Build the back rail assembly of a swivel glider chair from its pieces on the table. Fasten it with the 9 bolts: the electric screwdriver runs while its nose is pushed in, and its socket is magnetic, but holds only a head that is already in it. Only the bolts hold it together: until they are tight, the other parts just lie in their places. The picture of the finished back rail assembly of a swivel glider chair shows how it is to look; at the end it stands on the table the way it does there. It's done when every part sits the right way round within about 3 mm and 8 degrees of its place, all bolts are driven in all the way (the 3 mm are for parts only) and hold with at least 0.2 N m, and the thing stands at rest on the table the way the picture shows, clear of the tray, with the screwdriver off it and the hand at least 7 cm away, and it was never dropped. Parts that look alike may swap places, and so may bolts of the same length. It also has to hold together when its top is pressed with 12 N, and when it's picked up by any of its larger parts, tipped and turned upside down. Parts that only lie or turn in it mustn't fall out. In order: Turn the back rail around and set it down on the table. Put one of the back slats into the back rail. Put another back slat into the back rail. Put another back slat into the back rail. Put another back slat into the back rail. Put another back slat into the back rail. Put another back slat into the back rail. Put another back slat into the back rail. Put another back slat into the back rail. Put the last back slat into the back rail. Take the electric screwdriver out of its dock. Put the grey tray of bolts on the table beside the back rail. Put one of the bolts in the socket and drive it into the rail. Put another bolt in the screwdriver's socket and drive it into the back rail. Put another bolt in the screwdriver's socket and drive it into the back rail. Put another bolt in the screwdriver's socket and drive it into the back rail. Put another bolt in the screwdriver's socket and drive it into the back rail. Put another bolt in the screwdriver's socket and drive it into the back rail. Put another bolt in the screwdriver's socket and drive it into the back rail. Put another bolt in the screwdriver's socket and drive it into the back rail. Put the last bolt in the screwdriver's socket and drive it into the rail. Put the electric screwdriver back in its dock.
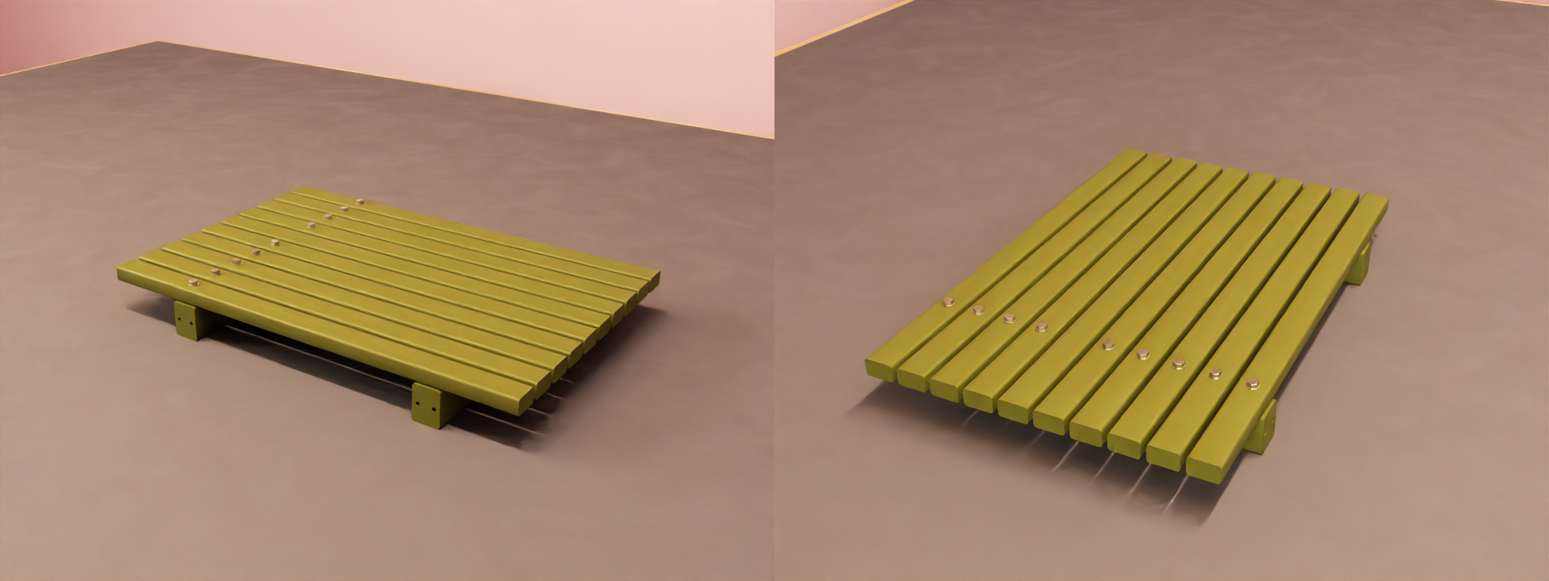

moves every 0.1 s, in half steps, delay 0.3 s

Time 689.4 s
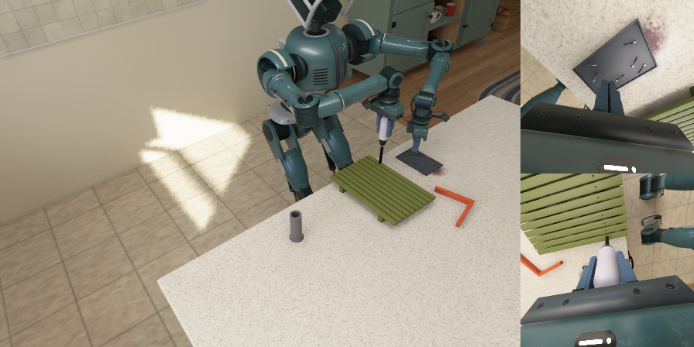C540 R591714546501600499443501582033e521669520 L627745558500600500476500403002e659677625

hold
hold
hold
hold
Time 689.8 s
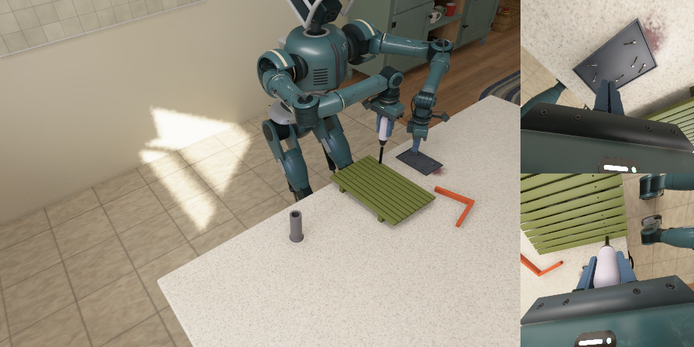C540 R591714546501600499443501582033e521669520 L627745558500600500476500403002e659677625

hold
hold
hold
hold
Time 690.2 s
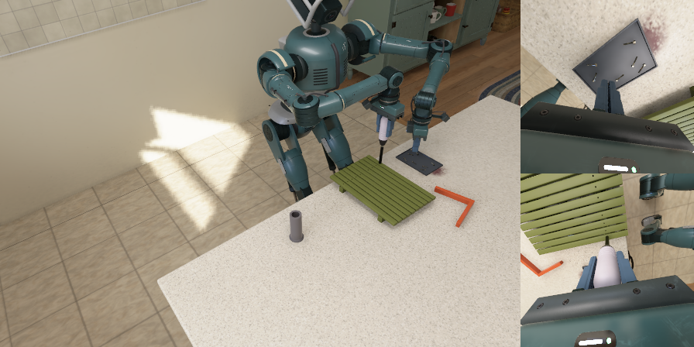C540 R591714546501600499443501582033e521669520 L627745558500600500476500403002e659677625

hold
hold
hold
hold
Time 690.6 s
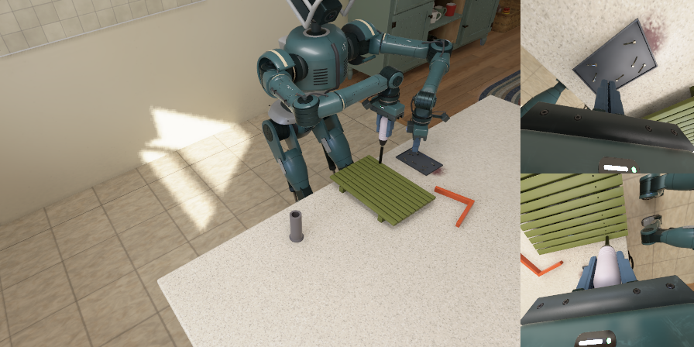C540 R591714546501600499443501582033e521669520 L627745558500600500476500403002e659677625

hold
hold
hold
hold
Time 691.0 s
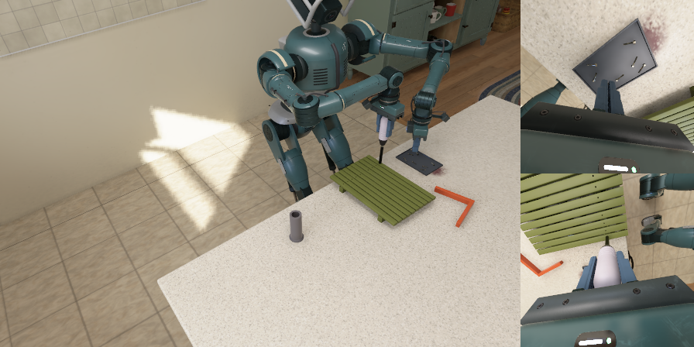C540 R591714546501600499443501582033e521669520 L627745558500600500476500403002e659677625

hold
hold
hold
hold
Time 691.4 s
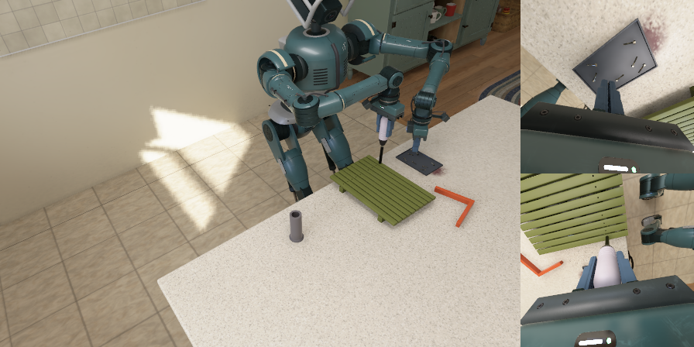C540 R591714546501600499443501582033e521669520 L627745558500600500476500403002e659677625

hold
hold
hold
hold
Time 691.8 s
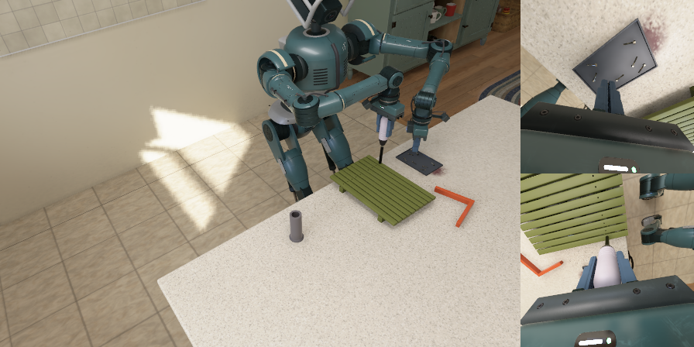C540 R591714546501600499443501582033e521669520 L627745558500600500476500403002e659677625

hold
hold
hold
hold
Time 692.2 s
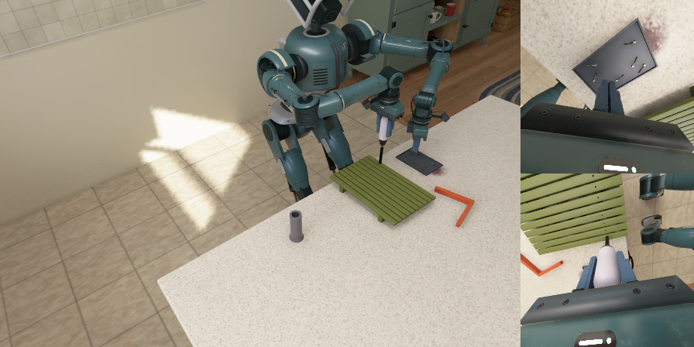C540 R591714546501600499443501582033e521669520 L627745558500600500476500403002e659677625

hold
hold
hold
hold
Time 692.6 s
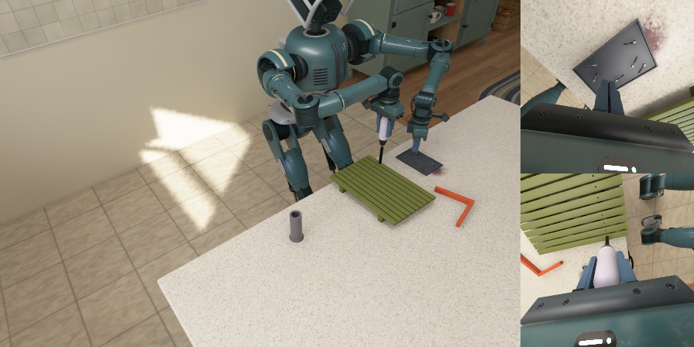C540 R591714546501600499443501582033e521669520 L627745558500600500476500403002e659677625

hold
hold
hold
hold
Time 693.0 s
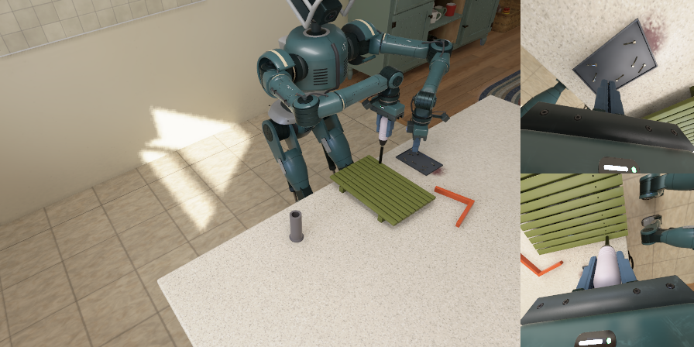C540 R591714546501600499443501582033e521669520 L627745558500600500476500403002e659677625

L497500497497498503500
R500504500 L492500494494494511500
R500502500 L485498487488486521500
R500498500 L477496481483478533500
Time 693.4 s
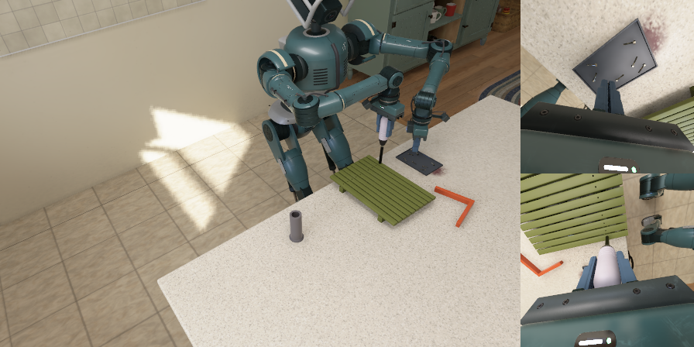C540 R591714546501600499443501582033e521669520 L627745558500600500476500403002e659677625

R500496500 L468494476478474542500
R500498500 L463492472477470549500
R500496500 L462490474479470553500
R500492500 L464488475481472554500
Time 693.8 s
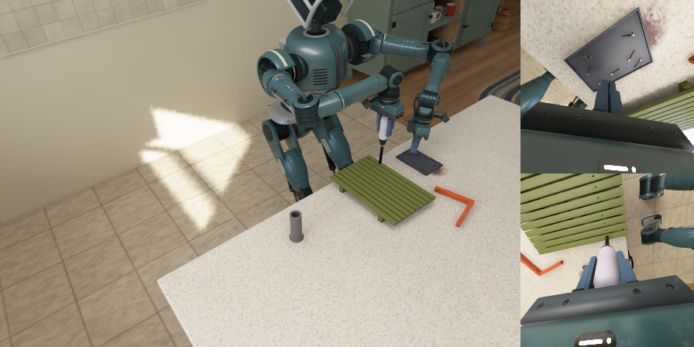C540 R591713546501600499443501582033e521669520 L624745556485599491487489401002e661680629

R502490501 L464486475484474554500
R502490501 L464486475487476557500
R500486500 L465486476487478559500
R500476500 L468484476490482559500
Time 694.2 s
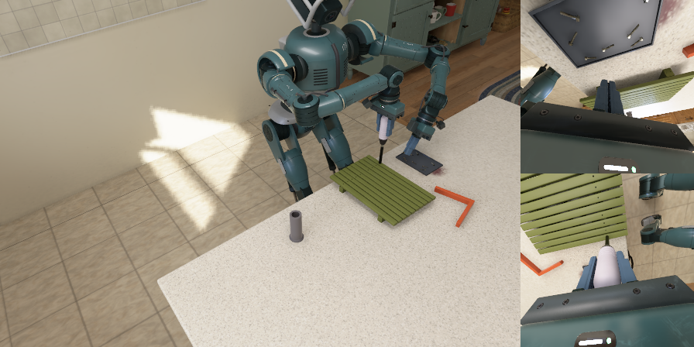C540 R591713546501600500443501582033e521669520 L616743550453583469517474405002e662689638

R500458497 L468482476491484560500
R501438493e501454506 L468482476491486560500
R505420488e499436510 L468482476492490556500
R511414483e503428515 L465482476496492546500
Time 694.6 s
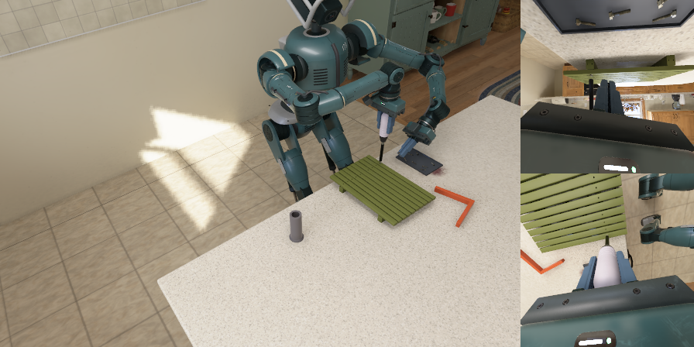C540 R591709546501600500443501582033e521667520 L608739544429553453543480412002e660701643

R516428474e506438518 L467482477497496531500
R520456467 L473484483499498517500
R518486468 L480486486
R513510475 L489488494
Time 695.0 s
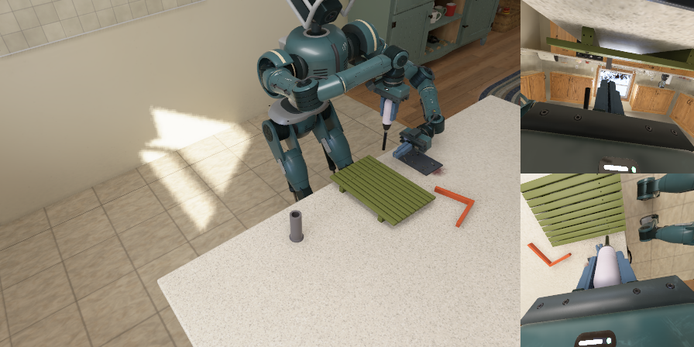C540 R592693543501600500443501582033e522655523 L601735539419518445556496417002e653714643

R507516485501500498500 L496492499
L500498500
R501498498
hold
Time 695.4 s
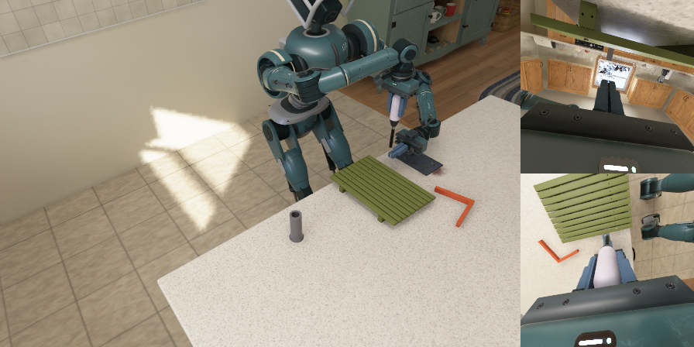C540 R596689537501600500443501582033e524651525 L596732536418512444556500417002e651717641

hold
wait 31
L500496500
L502490501
L502488501
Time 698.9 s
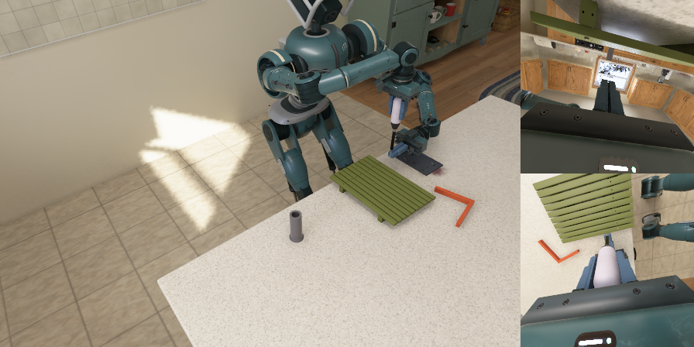C540 R597690536501600500443500582033e524652524 L596732536418512444556500417002e651717641

L500490500
L500492500
L500494500
L500494500
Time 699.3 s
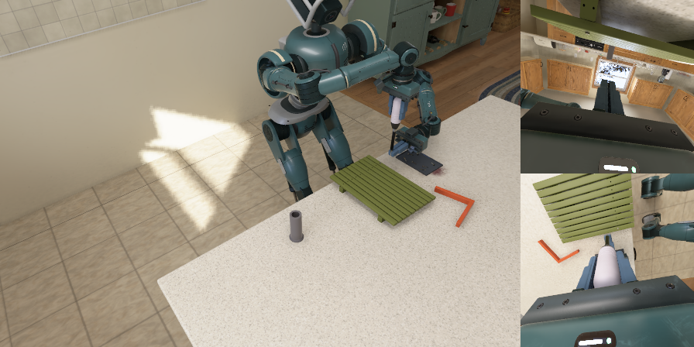C540 R597690536501600500443500582033e524652524 L597730536418512444556500417002e651716641

L500494500
L500492500
R500498500 L500500500
L500500500
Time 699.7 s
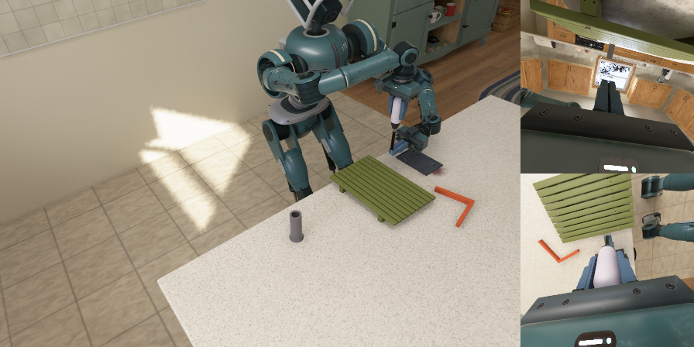C540 R597690536501600500443500582033e524652524 L597729536418512444556500417002e652715641

hold
hold
hold
hold
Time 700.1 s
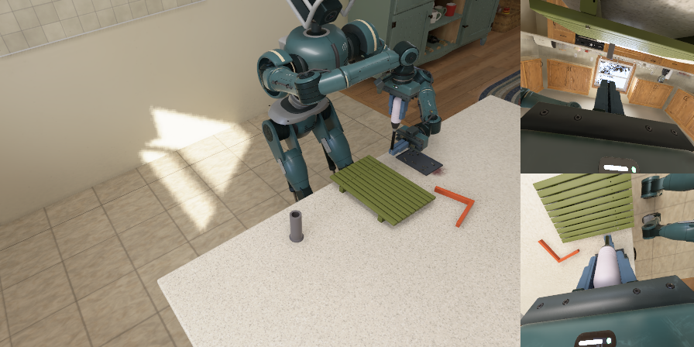C540 R597690536501600500443500582033e524652524 L597728536418512444556500417002e652715641

hold
L500496500
L500492500
L500488500
L500486500
L500486500
L500486500
hold
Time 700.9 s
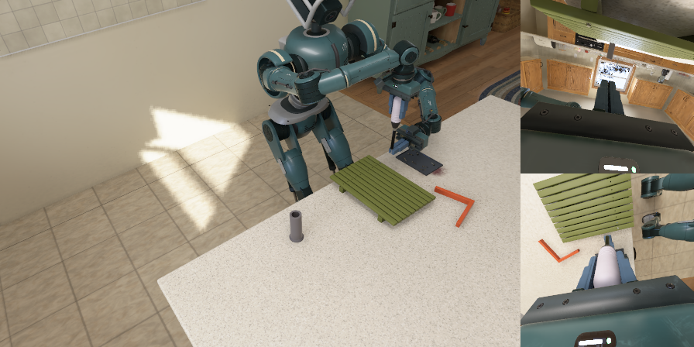C540 R597689536501600501443500582033e524652524 L597727536418513444556500417002e652715641

hold
L500498500
L500506500
hold
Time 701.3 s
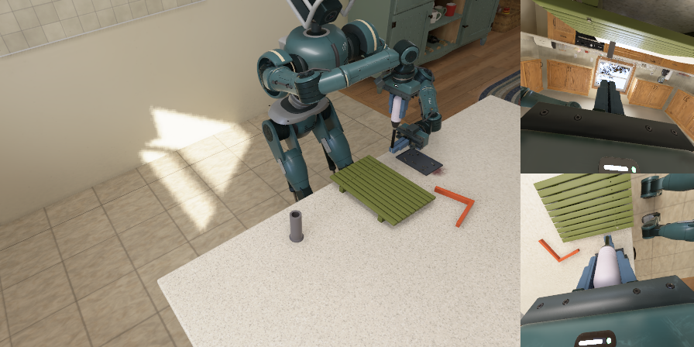C540 R597689536501600501443500582033e524651525 L597726536418513444556500417002e653714641

L502502501
hold
hold
hold
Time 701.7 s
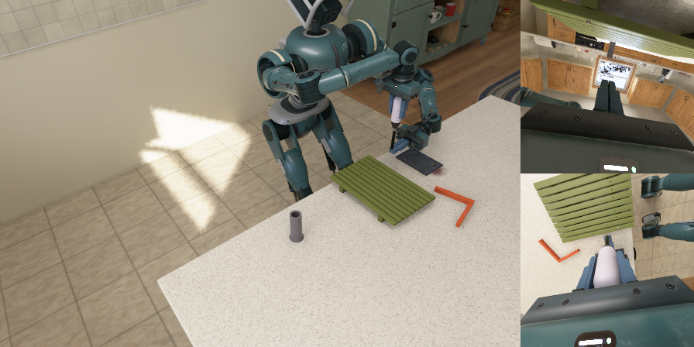C540 R597689536502600501443500582033e524652524 L597727536418512444556500417001e652714641

hold
hold
hold
hold
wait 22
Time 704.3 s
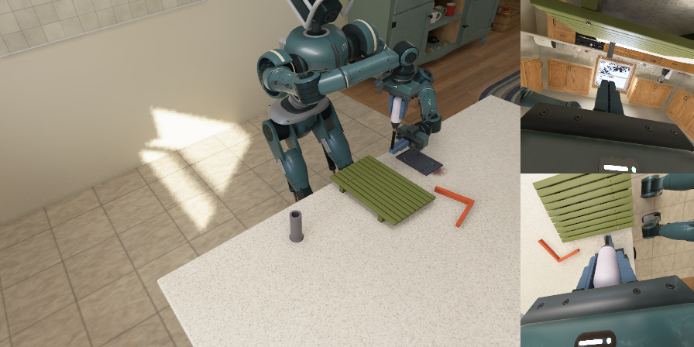C540 R597690536502600501443500582033e523652524 L597727536418512444556500417001e652714641

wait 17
L500500500499500502514
L500500500499500502511
hold
hold
L502500501
L508500506
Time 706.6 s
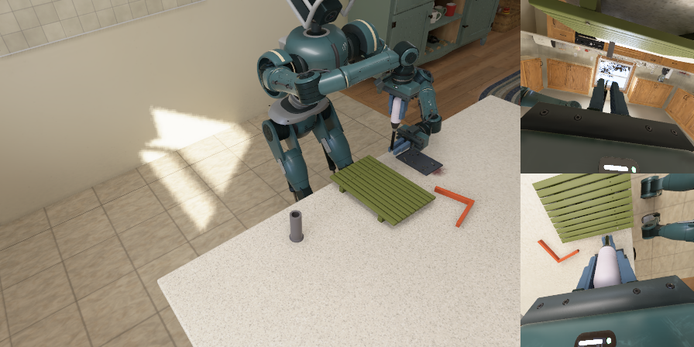C540 R597690536501600501443500582033e524652524 L597727536418511444557500418012e652715641

L517504514501500496500
R499498502 L528508523500502484500
R495502503 L537514528500504472503
R483514512 L538520529502508454500
R472526518 L534524528501512443500
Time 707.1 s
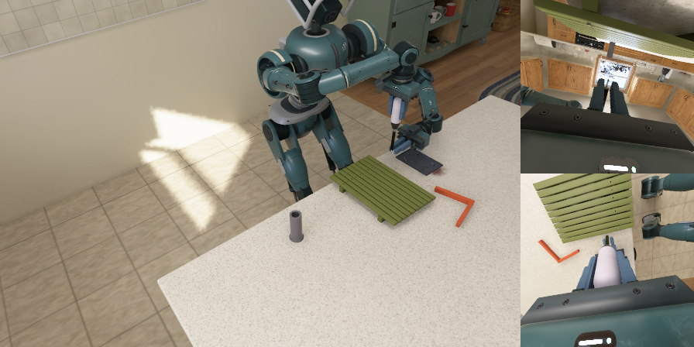C540 R597690536501600500443500582033e524652524 L599727537418512444556499417012e653714642

R462538523 L534524528500516438500
R459546528 L537522531503520437503
R464546525 L537520531506522437503
R473540519 L537522531507526438495
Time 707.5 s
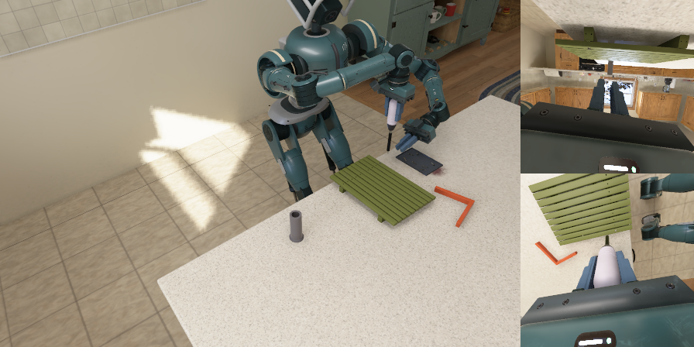C540 R593693538501600500443501582033e520654523 L607731543423538449548482414012e659704646

R487528510 L537522534510530441500
R496516502 L539520535513532441500
R500506500 L538518532516534443500e501456467
L538518532518536444500
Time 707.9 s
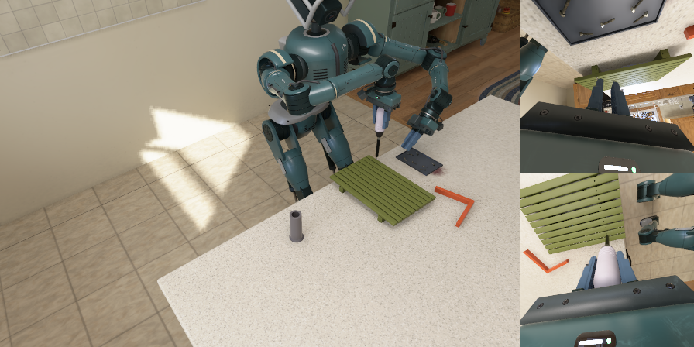C540 R585703543502600500443501582033e514659519 L615736550443573462521468408012e663692644

L539520535519536449500
L536520532522534455500
L529524524518526466500
L521530515513518475500
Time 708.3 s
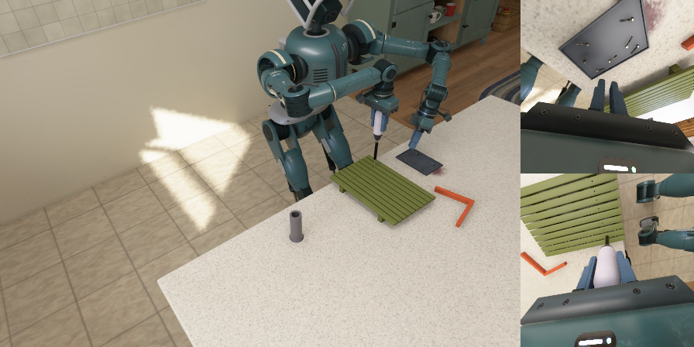C540 R585706544501600500443500582033e514660519 L624741558473595483483478404010e663683638

L511530509507510488500
L503524503503504497500
L500512500
L500504500
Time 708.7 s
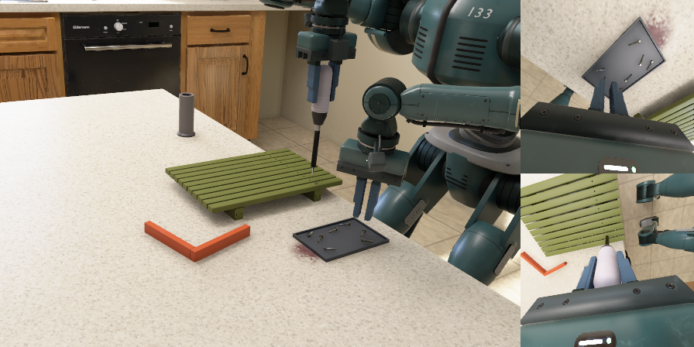C523 R538571515500600499584500555033e515524587 L556611469499600502409498542010e624545436

hold
hold
hold
hold
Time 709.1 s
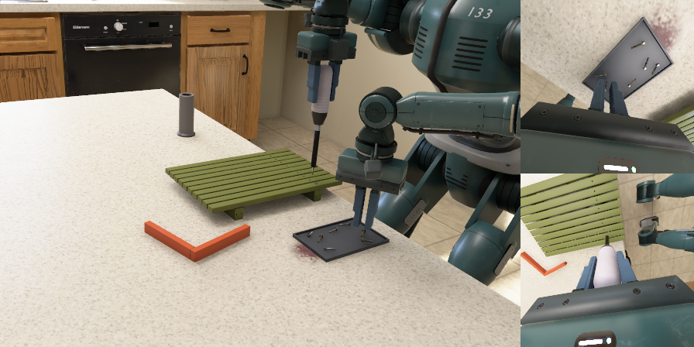C523 R538571515500600499584500555033e515524587 L557614469500600501410500543010e624546437

hold
hold
hold
hold
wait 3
